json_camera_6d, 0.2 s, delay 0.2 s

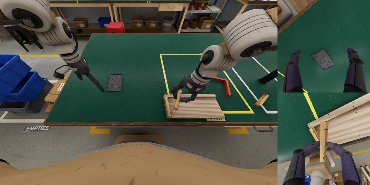R 202 30 464, -12 55 83, 89 42 -15, 14, tips 0 -16 145, 0 14 145. L -240 -45 462, 0 54 84, -87 -42 27, 126, tips 0 74 146, 0 -74 147. Base. Head 0 57. Camera 505, 0 -54 -84
{"right": {"position": [0.202, 0.030, 0.464], "rotation": [0.431, -0.722, 0.542, 0.894, 0.422, -0.150], "gripper": 0.014, "thumb": [0.000, -0.016, 0.145], "index": [0.000, 0.014, 0.145]}, "left": {"position": [-0.240, -0.045, 0.462], "rotation": [-0.498, 0.728, -0.471, -0.867, -0.417, 0.272], "gripper": 0.126, "thumb": [0.000, 0.074, 0.146], "index": [0.000, -0.074, 0.147]}, "base": [0.000, 0.000, 0.000], "head": [0.001, 0.996]}

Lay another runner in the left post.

{"right": {"position": [0.230, 0.053, 0.475], "rotation": [0.069, -0.834, 0.548, 0.997, 0.070, -0.019], "gripper": 0.000, "thumb": [0.000, -0.009, 0.143], "index": [0.000, 0.002, 0.141]}, "left": {"position": [-0.240, -0.045, 0.462], "rotation": [-0.498, 0.728, -0.470, -0.867, -0.417, 0.273], "gripper": 0.126, "thumb": [0.000, 0.074, 0.146], "index": [0.000, -0.073, 0.147]}, "base": [0.000, 0.000, 0.000], "head": [0.000, 0.996]}
